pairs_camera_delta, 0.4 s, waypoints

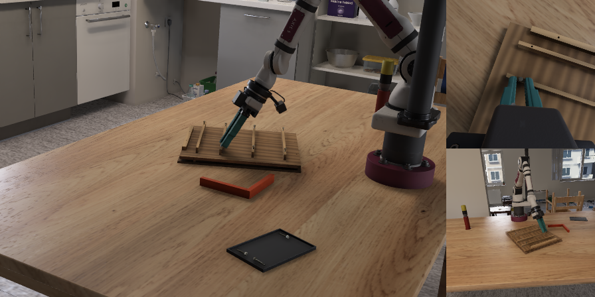R 6 -18 1648, -53 82 19, -18 -33 93, 13. Camera 567, 6 -94 -32

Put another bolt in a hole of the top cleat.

position x=+4 y=-11 z=-4 rotation rx=+0.0 ry=-0.5 rz=-0.1 grip=-3
